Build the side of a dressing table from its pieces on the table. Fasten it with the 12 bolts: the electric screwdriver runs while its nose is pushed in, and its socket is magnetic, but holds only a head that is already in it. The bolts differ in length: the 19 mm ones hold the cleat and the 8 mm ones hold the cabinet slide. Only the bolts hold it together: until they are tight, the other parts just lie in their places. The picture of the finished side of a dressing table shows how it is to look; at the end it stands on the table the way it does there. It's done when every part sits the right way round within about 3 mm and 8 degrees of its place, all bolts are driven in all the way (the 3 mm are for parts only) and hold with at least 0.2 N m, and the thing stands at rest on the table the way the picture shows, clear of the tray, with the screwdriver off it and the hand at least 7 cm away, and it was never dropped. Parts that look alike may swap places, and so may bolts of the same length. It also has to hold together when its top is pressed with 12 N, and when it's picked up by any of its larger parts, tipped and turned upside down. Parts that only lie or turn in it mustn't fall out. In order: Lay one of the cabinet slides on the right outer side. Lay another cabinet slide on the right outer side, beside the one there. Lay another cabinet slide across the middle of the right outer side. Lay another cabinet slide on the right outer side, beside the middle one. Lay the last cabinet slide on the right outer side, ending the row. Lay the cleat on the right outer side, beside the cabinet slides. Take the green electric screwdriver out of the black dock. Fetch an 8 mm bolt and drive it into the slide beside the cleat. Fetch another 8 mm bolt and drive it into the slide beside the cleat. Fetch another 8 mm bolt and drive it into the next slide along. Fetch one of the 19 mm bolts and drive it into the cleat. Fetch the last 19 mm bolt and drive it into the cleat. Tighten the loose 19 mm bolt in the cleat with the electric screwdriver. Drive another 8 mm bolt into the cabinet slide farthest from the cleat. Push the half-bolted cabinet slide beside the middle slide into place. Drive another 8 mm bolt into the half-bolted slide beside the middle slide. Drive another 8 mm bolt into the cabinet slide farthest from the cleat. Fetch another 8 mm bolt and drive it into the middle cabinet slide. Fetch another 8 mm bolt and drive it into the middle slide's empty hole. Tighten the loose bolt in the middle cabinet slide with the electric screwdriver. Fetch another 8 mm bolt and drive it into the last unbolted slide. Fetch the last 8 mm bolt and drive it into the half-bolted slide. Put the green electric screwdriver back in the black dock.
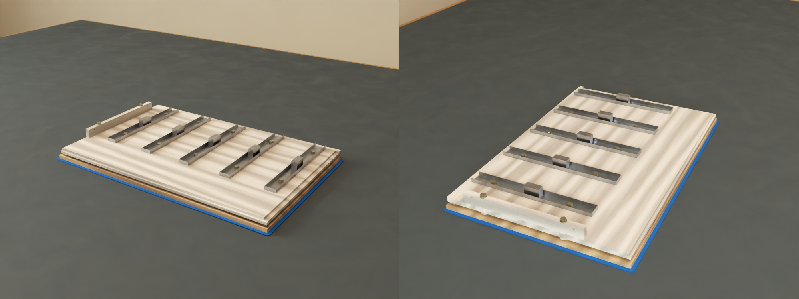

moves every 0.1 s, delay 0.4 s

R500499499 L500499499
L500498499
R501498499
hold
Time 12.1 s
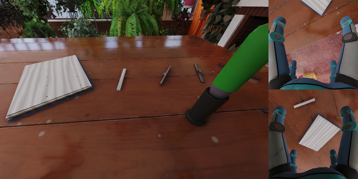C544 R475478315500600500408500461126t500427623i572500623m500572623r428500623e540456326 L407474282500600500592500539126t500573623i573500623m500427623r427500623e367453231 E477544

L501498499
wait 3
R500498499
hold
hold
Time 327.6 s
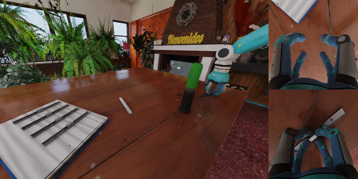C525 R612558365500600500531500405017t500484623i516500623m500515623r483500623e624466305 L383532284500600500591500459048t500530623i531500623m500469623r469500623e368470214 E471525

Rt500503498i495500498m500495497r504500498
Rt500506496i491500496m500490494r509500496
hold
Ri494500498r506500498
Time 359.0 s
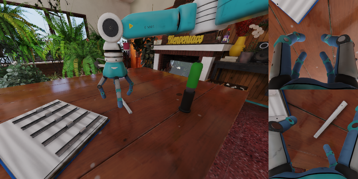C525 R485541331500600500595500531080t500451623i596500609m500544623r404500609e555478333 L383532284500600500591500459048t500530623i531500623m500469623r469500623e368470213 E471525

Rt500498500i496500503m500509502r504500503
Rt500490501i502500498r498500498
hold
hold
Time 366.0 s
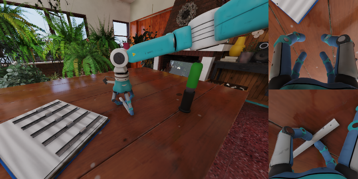C525 R488561343500600500589500545010t500489611i597500608m500512611r403500608e556488332 L383532284500600500591500459048t500530623i531500623m500469623r469500623e368470214 E471525

Ri495500504r505500504
Ri495500504r505500504
Ri495500504m500493496r505500504
Rt500504498r505500504
Ri495500504r505500504
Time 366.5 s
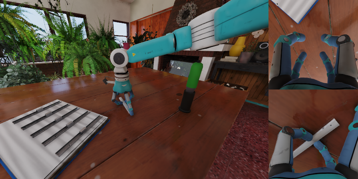C525 R488562342500600500589500545008t500489610i594500611m500511610r406500611e556489332 L383532284500600500591500459048t500530623i531500623m500469623r469500623e368470214 E471525

hold
hold
Ri495500504r505500504
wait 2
Rr506500505
R501497499r507500505 L500494499
R501490499i494500504 L501484499
R501480500t500505497i495500504r506500505 L501472500
R500467500i494500504 L501459500
R500458500i494500504 L501451499
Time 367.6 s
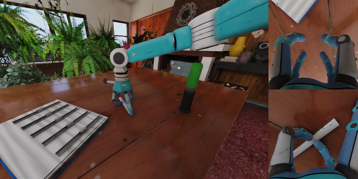C525 R488561343500600500589500545008t500489610i593500612m500511610r408500612e556488332 L383532284500600500591500459048t500530623i531500623m500469623r469500623e368470214 E471525

R500451500i496500503 L501448499
R500448499i497500502r501500501 L500447500
R500447499i499500501 L500447500
R501446499i501500499 L501447500
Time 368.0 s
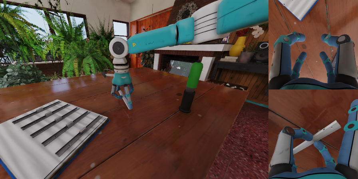C525 R488551343500600500589500545008t500490610i586500617m500511610r416500618e557484333 L383518284500600501591500459048t500530623i531500623m500469623r469500623e368465213 E471525

R500446498r500500499 L503448499
R500446498 L509452500500503500500t500494500i493500500m500506500r507500500e510474506
R500447498500500500500 L523461503500512500500t500489500i488500500m500511500r512500500e513472509
R498450496499500502500 L537472506500520500500t500489500i488500500m500511500r512500500e514474512
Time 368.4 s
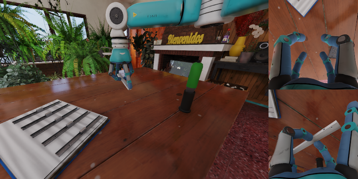C525 R488529343500600500589500545008t500490610i583500619m500511610r416500618e559473334 L383495284500600501591500459048t500530623i531500623m500469623r469500623e370456214 E471525

R495458492495499507500 L546486508500524501500t500499500i497500499m500502500r503500499
R492468489489497513500 L550495508500527501500t500496498i492500497m500507498r508500497e513491520
R490480487484496520500 L552499509500528500500t500494498i491500497m500508497r509500497
R489488485481496524500 L552499510500527499500i492500497r508500497
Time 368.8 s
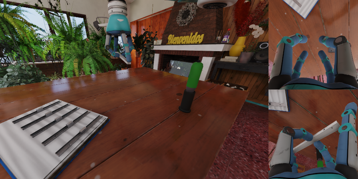C525 R487505342500600500589500545008t500490610i580500620m500511610r419500620e559461333 L390476285500600501585500448034t500523623i523500623m500476623r477500623e374444217 E471525

R488491483481495526500 L552499509500527500500
R486493481481495527500 L552499508500527500500i497500499m500503499r503500499
R485494480481496527500 L551498508500527500500t500499500
R484494479481497527500 L552498508500527500500t500499500m500502500e527496526
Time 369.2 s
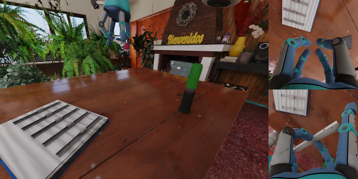C525 R483494337477595481584530546008t500490610i580500621m500511610r419500620e563460333 L412475289500600501558501418020t500516621i514500621m500484621r486500621e381440225 E471525

R484495479482497527500 L551498508500526499500t500498500i499500500r501500500
R484496480482497528500 L548499507500525499500i499500500r501500500
R484495480482498528500 L542499507500523500500t500504502i507500503m500495503r493500503
R485495480483499527500e496549487 L535499506500519500500
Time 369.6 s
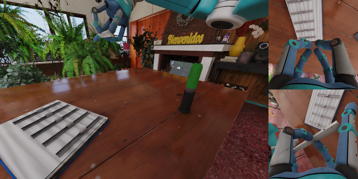C525 R475491328445569454559572536008t500490610i580500621m500511610r419500620e571473333 L435475294500600500519500402014t500514621i511500620m500487620r489500620e390440238 E471525

R485496481485499525500m500492496 L526499504501513500500i506500503r494500503
R484497482488499519500 L516499502501508500500
R480498481494500510500 L507499500
R501501501500500500500m500492495 L497499500500498500500
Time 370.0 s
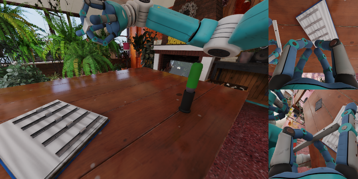C525 R468488319426526438522596514008t500490610i580500621m500511610r419500620e572493331 L455475297500600500483500402016t500515622i513500621m500486621r487500621e403439248 E471525

hold
hold
Rt500505497
hold
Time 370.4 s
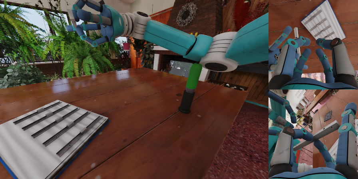C525 R465487316424509436506600507008t500490610i580500621m500511611r419500620e570504328 L461475298500600500473500404021t500517623i517500623m500483623r483500623e408439252 E471525

R500501500m500492494
hold
hold
hold
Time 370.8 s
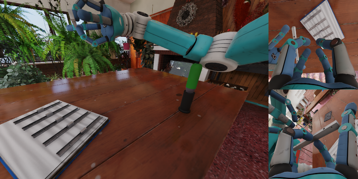C525 R465487316424509436506600507008t500490611i580500621m500511611r419500620e570504328 L459475298500600501475500403021t500517623i517500623m500483623r483500623e407439252 E471525

hold
hold
hold
hold
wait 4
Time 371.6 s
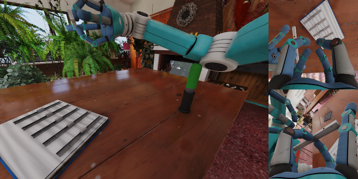C525 R465487316424509436506600507007t500490611i580500621m500511611r419500620e570504328 L459475298500600500475500403021t500517623i517500623m500483623r483500623e407439252 E471525

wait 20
Rm500491494
hold
hold
hold
hold
hold
hold
hold
hold
hold
hold
hold
hold
hold
hold
hold
hold
hold
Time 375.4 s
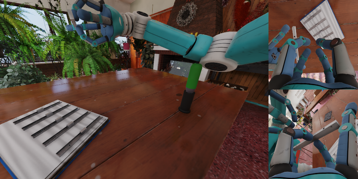C525 R465487316424509436506600507007t500490611i581500620m500511611r419500620e570504328 L459475298500600500475500403021t500517623i517500623m500483623r483500623e407439252 E471525

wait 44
Re503495502
Re507484506
Re510474508 L500498500
Re509471508
Re507471507
Re505472505
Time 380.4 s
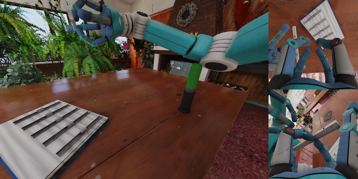C525 R465487316424509436507600506007t500490611i582500619m500511611r418500619e571503328 L459475298500600500475500403021t500517623i517500623m500483623r483500623e407439251 E471525

Re504472504
Re502472504
Re501473503
Re499474502
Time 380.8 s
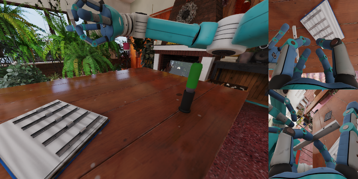C525 R465487316424509436507600506007t500490611i582500619m500510611r417500619e574491331 L459475298500600500475500403021t500517623i517500623m500483623r483500623e407439251 E471525

Re499480501
hold
hold
hold
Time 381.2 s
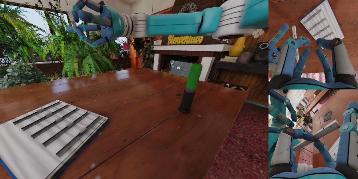C525 R465487316424509436507600506007t500490611i582500619m500510611r417500619e576479333 L459475298500600500475500403021t500517623i517500623m500483623r483500623e407439251 E471525

hold
hold
hold
hold
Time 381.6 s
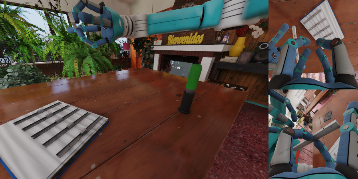C525 R465488316424509436507600506007t500490611i582500619m500510611r417500619e575475333 L459476298500600500475500403021t500517623i517500623m500483623r483500623e407440251 E471525

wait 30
Rm500492494
hold
hold
hold
hold
hold
hold
hold
hold
hold
hold
hold
R496499494499500501500 L503498499500501500500
R489499488498500502500 L505498500499502500500
R485498484497500503500 L505498500
R484498483497500504500
